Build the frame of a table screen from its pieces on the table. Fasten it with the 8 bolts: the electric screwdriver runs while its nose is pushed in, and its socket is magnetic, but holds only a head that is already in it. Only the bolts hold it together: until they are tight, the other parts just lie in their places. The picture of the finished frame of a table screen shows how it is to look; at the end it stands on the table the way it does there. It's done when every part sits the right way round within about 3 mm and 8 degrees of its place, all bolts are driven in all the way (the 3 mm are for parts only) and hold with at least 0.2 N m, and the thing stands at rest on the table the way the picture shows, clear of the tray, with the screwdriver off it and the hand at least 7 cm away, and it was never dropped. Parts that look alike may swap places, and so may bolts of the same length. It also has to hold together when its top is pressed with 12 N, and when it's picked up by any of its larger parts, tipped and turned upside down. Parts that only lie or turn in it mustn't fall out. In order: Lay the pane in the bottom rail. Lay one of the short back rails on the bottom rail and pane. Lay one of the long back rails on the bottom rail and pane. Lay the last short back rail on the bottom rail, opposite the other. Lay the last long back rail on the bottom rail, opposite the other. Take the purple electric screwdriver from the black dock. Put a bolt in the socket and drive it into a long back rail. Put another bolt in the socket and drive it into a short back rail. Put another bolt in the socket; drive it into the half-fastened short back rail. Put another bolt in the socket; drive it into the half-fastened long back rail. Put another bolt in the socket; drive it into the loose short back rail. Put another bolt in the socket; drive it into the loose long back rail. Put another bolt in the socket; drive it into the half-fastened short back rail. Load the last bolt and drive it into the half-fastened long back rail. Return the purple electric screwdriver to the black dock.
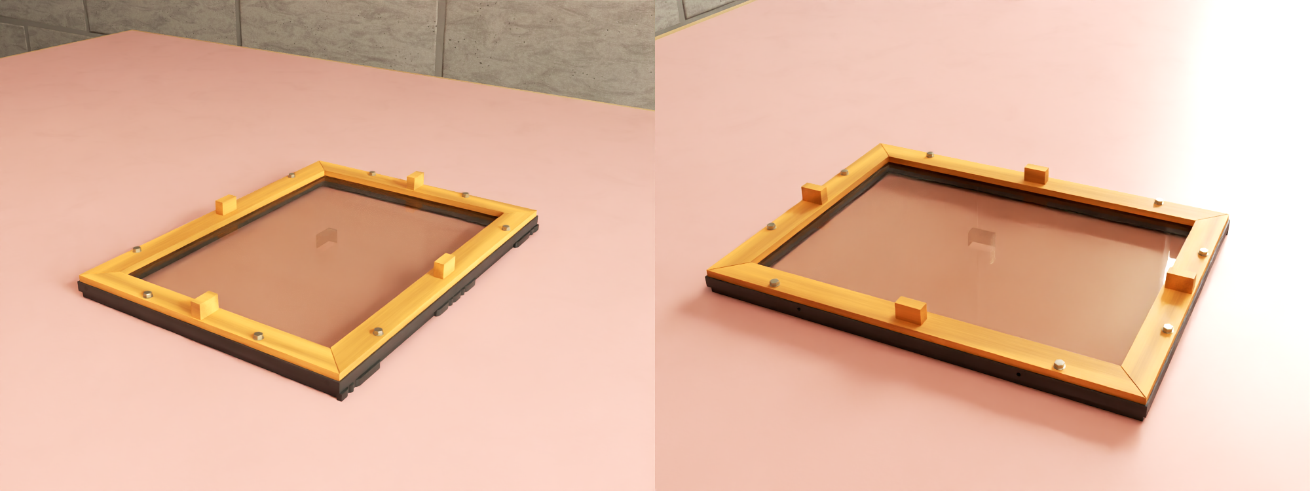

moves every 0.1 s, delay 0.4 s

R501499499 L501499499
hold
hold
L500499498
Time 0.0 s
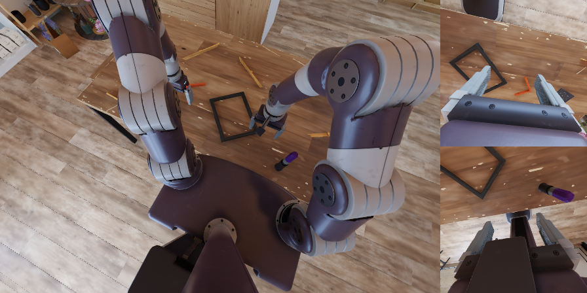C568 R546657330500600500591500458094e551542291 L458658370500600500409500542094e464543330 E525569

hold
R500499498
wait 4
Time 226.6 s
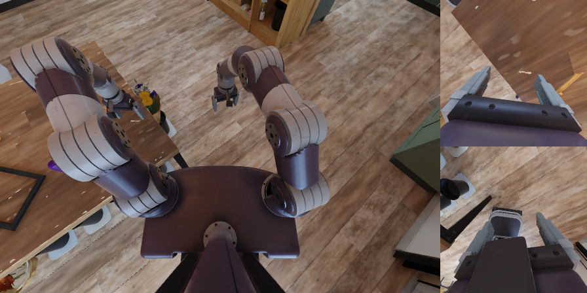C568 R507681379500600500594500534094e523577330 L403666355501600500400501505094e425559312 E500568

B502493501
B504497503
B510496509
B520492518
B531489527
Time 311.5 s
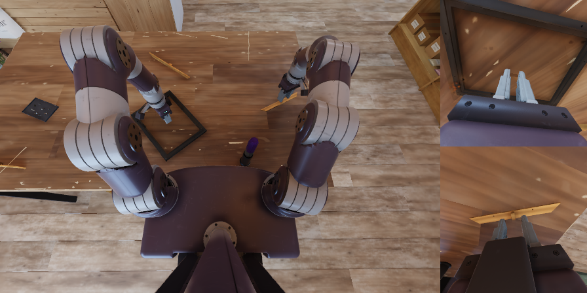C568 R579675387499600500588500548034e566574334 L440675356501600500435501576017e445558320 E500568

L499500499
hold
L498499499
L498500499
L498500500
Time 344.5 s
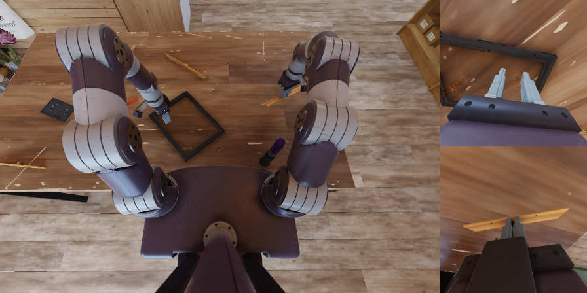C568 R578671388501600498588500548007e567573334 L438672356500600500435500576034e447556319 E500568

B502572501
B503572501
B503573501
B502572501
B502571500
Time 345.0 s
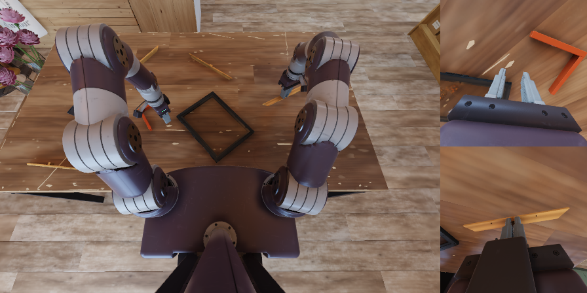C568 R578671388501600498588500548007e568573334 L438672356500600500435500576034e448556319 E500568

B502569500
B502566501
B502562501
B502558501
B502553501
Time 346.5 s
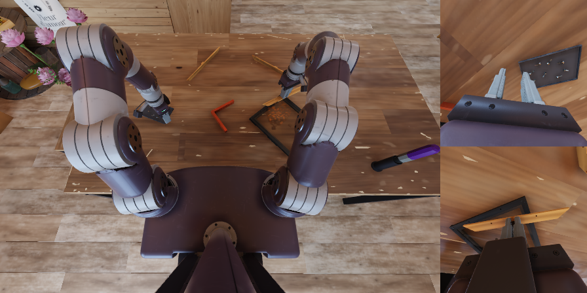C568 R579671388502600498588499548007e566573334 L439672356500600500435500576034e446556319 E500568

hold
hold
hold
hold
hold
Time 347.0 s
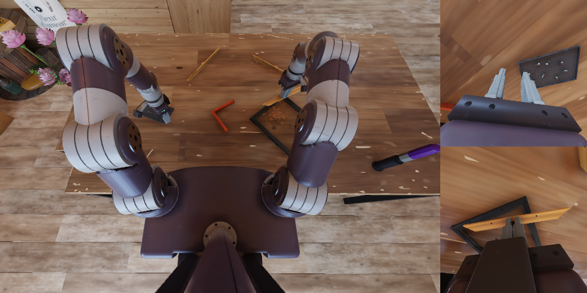C568 R578671388502600498588500548007e564573334 L438672356500600500435500576034e445556319 E500568

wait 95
L500499499500500500497
R497498498500499500500 L501498502501500499500
R493498495500498500500 L502497507502499499500
R486496492501495500500 L505495515503498497500
R478495488501492501500 L509492523505498495500
R473496487500491501500 L513489533508498493500
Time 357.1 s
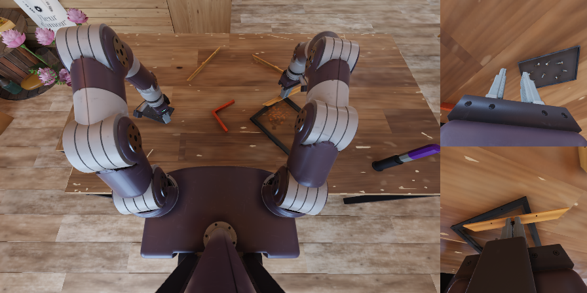C568 R578671388502600498588500548007e565573334 L438672356500600500435500576031e445556319 E500568

R473499486500490501500 L517488540509497492500
R479503489500492501500 L518488545510496491500
R486506492500495501500 L518490547511496490500
R493507496 L518492547511496490500
R497506498 L519495547511496490500
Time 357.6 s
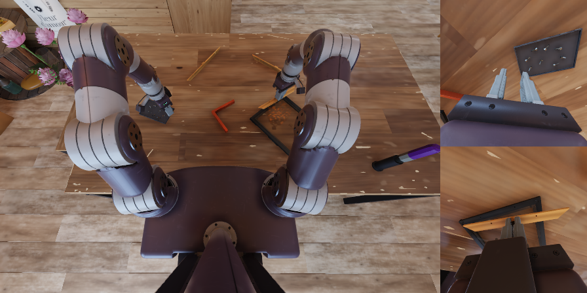C568 R570670384501600499582499557007e560568331 L442669367506600508432499574031e445557320 E500568

R499504500 L519498547511495490500
R500501500 L518500547511495490500
L517502546512496490500
R500499498500499500500 L516505546512496490500
L516507546511496490500
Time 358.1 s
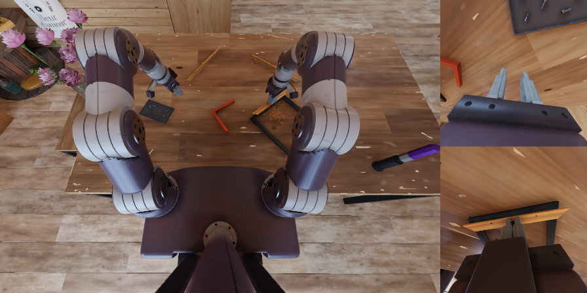C568 R563673380501600499577500563007e557567331 L452665392521594526427498568031e446563326 E500568

R500499499 L517509546511496490500
L516509542511496491500
L514509534509496493500
L510506525507497495500
L507504516506498496500
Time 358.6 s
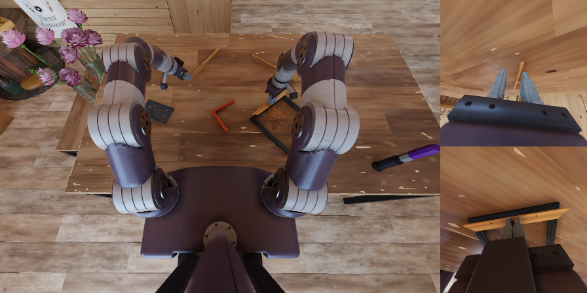C568 R563673380501600500577500564007e557567331 L461667417534583544422499562031e447578335 E500568

L504502508
L502501502
hold
hold
hold
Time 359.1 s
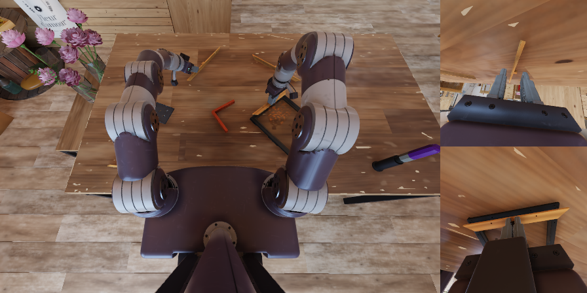C568 R563673380500600500577500564007e557567330 L467672433540572557418500558031e448595340 E500568

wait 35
R500500499
R499503499
R498506498
R498510497500500499500
R498511497
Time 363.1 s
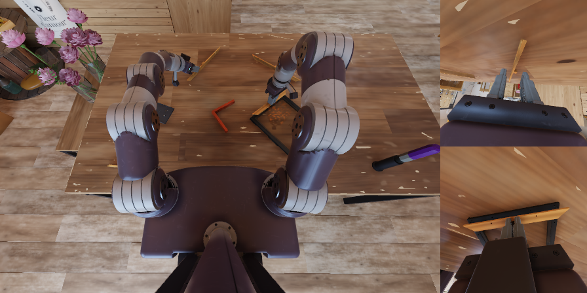C568 R563673380500600499577500564007e557567331 L468672434541571558418500558031e448596341 E500568

R499507498
R499503498
R500502498
R500502499
hold
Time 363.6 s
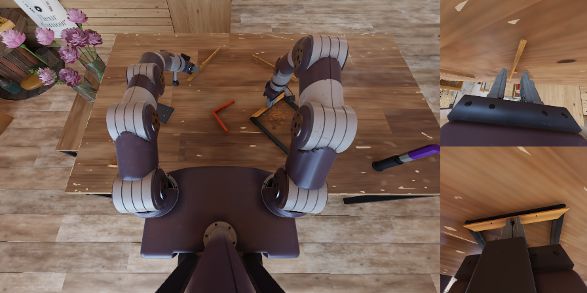C568 R562678380501600499577499564007e556570332 L468672434541571558418500558031e449596341 E500568

R500501499
R500501499500500500500
hold
hold
hold
hold
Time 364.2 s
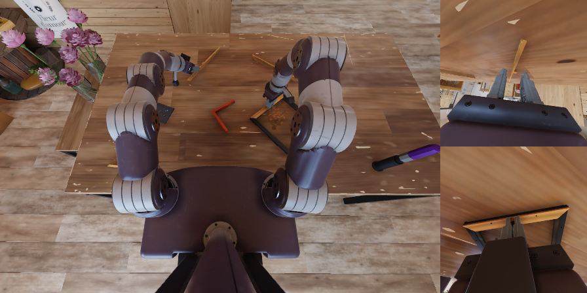C568 R562679379501600499577500564007e556571332 L468672434541571558418500558031e449596341 E500568

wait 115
L500500500
L501502501
L502506502500499500500
L504510504
L504512505
L504512505
L503509505
L503506504
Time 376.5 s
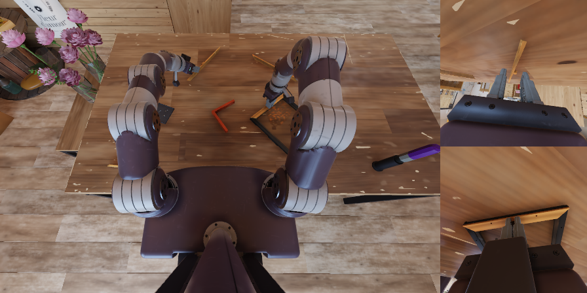C568 R562679379501600499577500564007e556571333 L468674435540571558418500557031e449598341 E500568

L502503503
L501502501
hold
hold
hold
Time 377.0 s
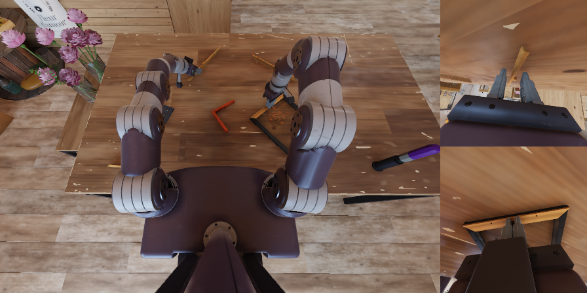C568 R562679379501600499577500564007e556571332 L470680438540571558418500557031e450606343 E500568

hold
L500499499500500500469
hold
hold
hold
hold
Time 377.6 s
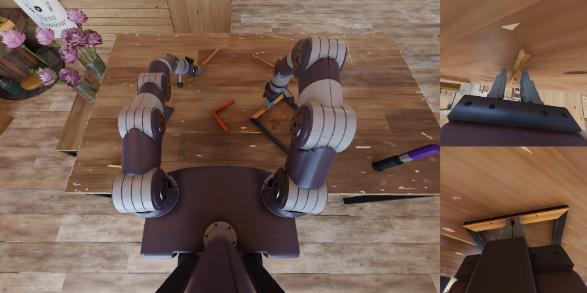C568 R562679379501600499577500564007e556571332 L470681439540571558418500557031e450607344 E500568

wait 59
L501496499
L501492499
L501486498500500501500
R499500499500500500517 L501481496500501502500
L502473492499505506500
L504466488497508511500
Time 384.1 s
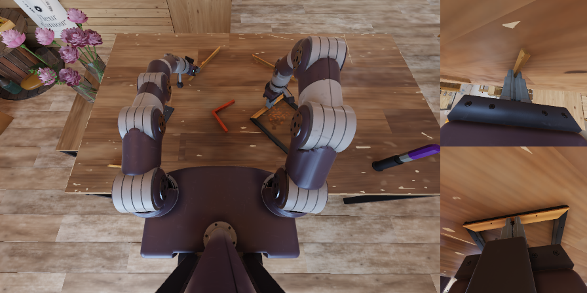C568 R562679379501600499577500564007e556571332 L471680439540571558418500557004e450607344 E500568

R500498499 L507462483496512517500
L509461479495516521500
R500498499 L510460477495519523500
R500496499 L509461476496520523500
R500491499 L509462476498522523500
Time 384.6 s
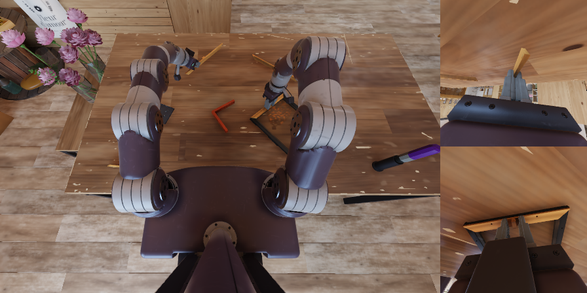C568 R562680379501600499577500564024e556571332 L472667435536577553423492563004e452594342 E500568

R499485498 L510464477499522522500
R499487498 L508474484499515515500
L503489493499506506500e505491500
Re501502501
Le500497504
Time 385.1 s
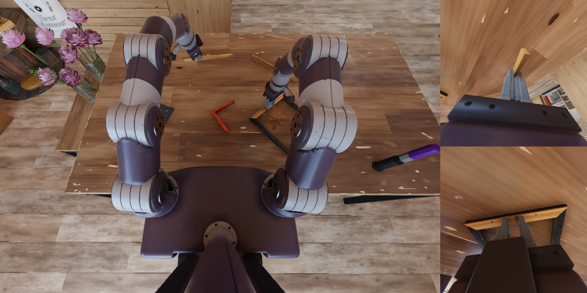C568 R562677379501600499577500564024e556570332 L477647424518590539459471586004e460572337 E500568

R498493498500502502512e501498496 L502493494502504503500
R496477496501504504500 L507475485505511508500e506472485
R493467491502507508500e503479483 L512468476509514510500
R488457490503511511500 L516460475515513507500e506455465
R484456487502513514500e504473474 L517465473520510502500
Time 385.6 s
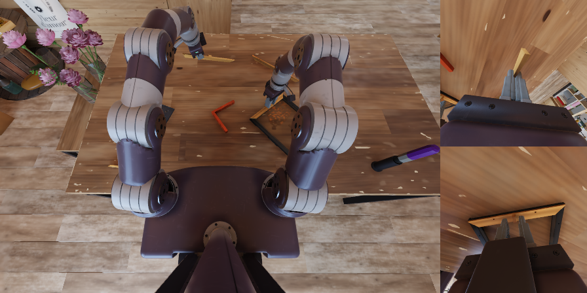C568 R561676379501600499577500564024e556570331 L479644421513592537470468590004e463569334 E500568

R481451488503515516500 L519463473524508497500e500460458
R481458487502514516500e503478471 L515472474523506497500
R486467492502510512500 L511477482518506498500e499480476
R489479493501507509500e501492484 L512489486512506499500
R491479496501506508500 L512488489510506500500e501492489
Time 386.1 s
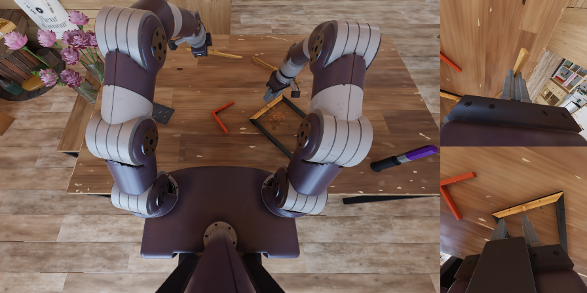C568 R556657375483598505586513549036e557555322 L486627410513580558493442581004e465549319 E500568

R491481494501506507500 L510491487510506500500
R489471492502509509500e499488479 L512487483513509503500
R485461488502513514500 L516488476516514507500e500495485
R483454488503514516500e497483466 L520488472518518511500
R482454490503514516500 L521491470518520514500e501494490
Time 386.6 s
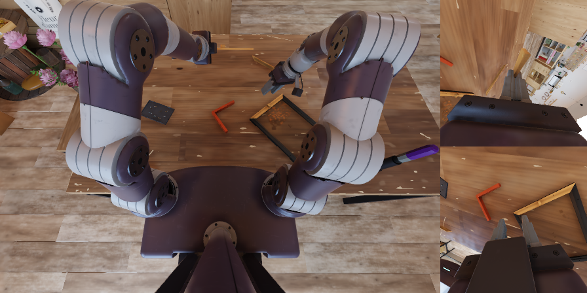C568 R549642371466593513590528535036e558547310 L493618401522560577500421562004e465541305 E500568

R482466492502512514500e495491473 L520499470518521515500
R483477496502510511500 L520501471519521515500e503500500
R485491499501506507500 L520508471520520514500
R488500502501502504500 L520510470521520512500
R491507502500501502500 L519514470520518511500
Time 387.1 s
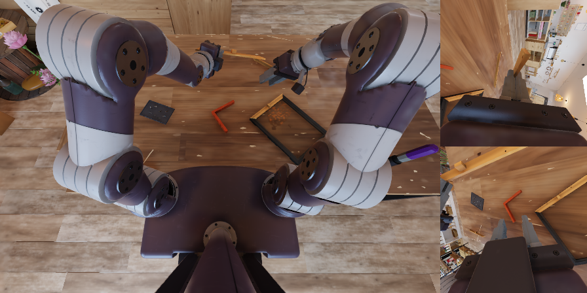C568 R541622367449582527586548516036e556538296 L502612389537541583529410531004e465538297 E500568

R493506502 L517514473518516509500
R496503500 L514512478514513506500
L510509485509509504500e507510514
Re500501500 L505505492505504502500
L502502497502502501500
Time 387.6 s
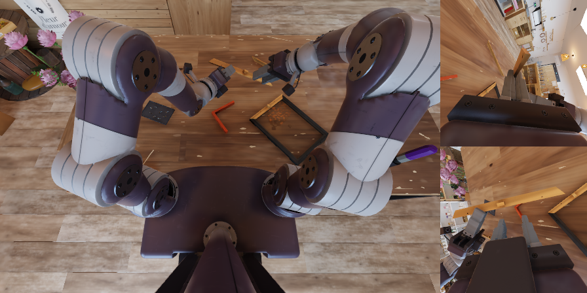C568 R535620367445577532583556510036e555537292 L512617373557523579554417484004e467542299 E500568

hold
hold
hold
hold
hold
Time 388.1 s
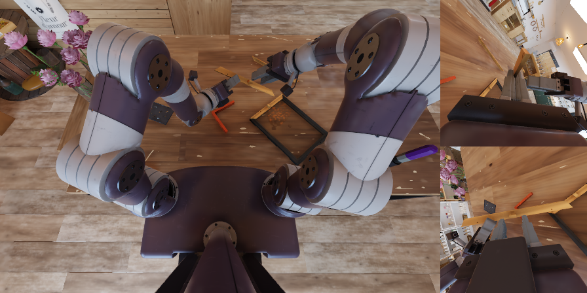C568 R534621367445577533583556510036e554537293 L516621368565517574556423469004e469546303 E500568

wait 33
R499500499
R497502500
R495504501500499500500
R492507503499499500500
R491509504
R491508504
R493507503
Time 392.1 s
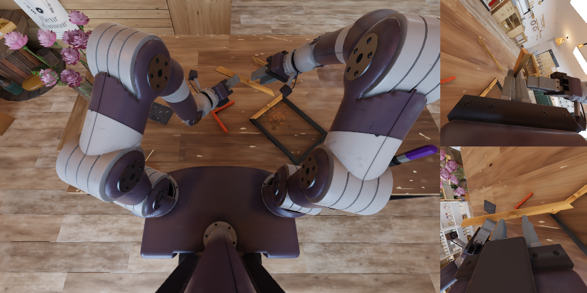C568 R534622368445577532583556510036e554537293 L516621368565517574556423469004e469546303 E500568

R494506501
R496505500
R497503500
hold
hold
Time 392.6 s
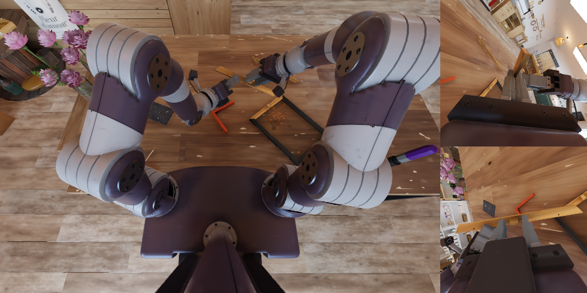C568 R530626370444577531582556510036e554539297 L516621368565517574556423469004e469546303 E500568

R499499499500500500464
hold
hold
hold
hold
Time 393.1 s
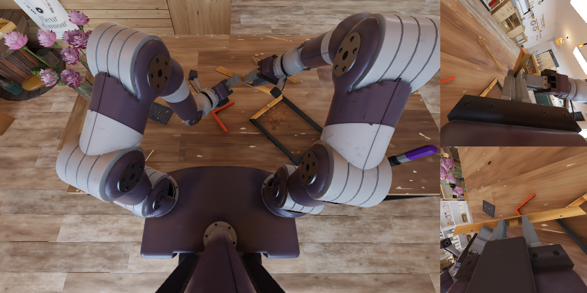C568 R529628370444577531582556510036e553540298 L516621368565517574556423469004e469546303 E500568

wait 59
L500500498500500500517
hold
R500499499 L500499499
hold
hold
hold
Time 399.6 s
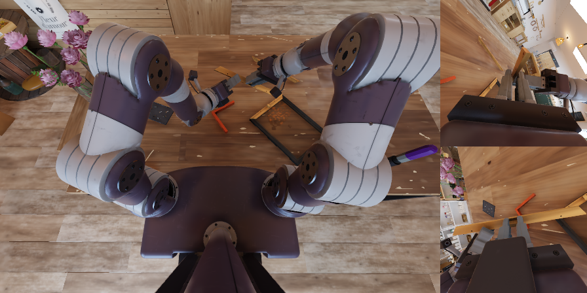C568 R529628370444577531582556510017e553540299 L516621368565517574556423469021e469546303 E500568

hold
L499499498
L498498496
L494497492
L490497488
R501497498 L485497484498499498500
R503497497500499500500 L482497482495497496513
R508499496502496498500 L481500484490494493500
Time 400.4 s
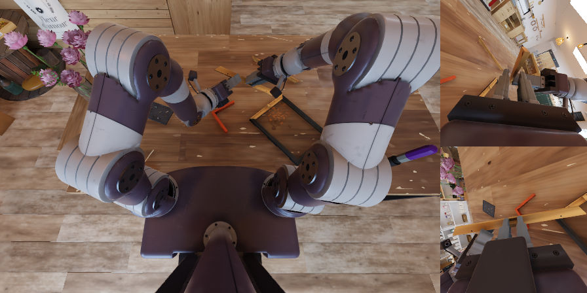C568 R529628370444577531582556510017e553540299 L516621367565517574556423469021e469546303 E500568

R515501497504493494500 L480504487485491490500
R522506498505488490500 L480507490480489487500
R527512498507483487500 L480510492477487484500
R532518499509479485500 L481511494476485483500
R535521500510477483500 L481511493477484483500
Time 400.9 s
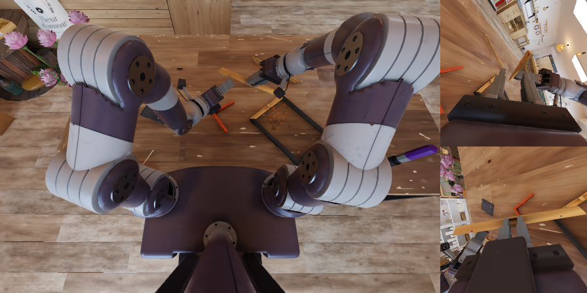C568 R531628369445578530583554514017e554540298 L507620359561520576551416481034e465543298 E500568

R536521499509475483500 L481511492478484483500
R535520499508474483500 L481511492479483483500
R534520500507473483500 L482511492479482483500
R534520500506473484500 L482510492480481482500
R534520499506472485500 L482510492481480482500
